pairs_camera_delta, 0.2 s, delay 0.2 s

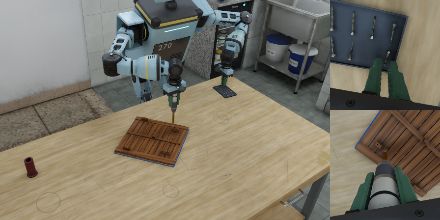R 46 -35 1712, -2 83 56, -82 31 -48, 31. L 399 -182 2235, -2 82 57, -43 -52 74, 12. Base. Camera 1143, 3 -82 -57

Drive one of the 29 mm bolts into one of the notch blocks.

R: position x=+0 y=+4 z=+2 rotation rx=-0.1 ry=+0.0 rz=+0.0 grip=-30 | L: position x=+0 y=+0 z=+0 | base forward=+0 left=+0 turn_left=+0.0
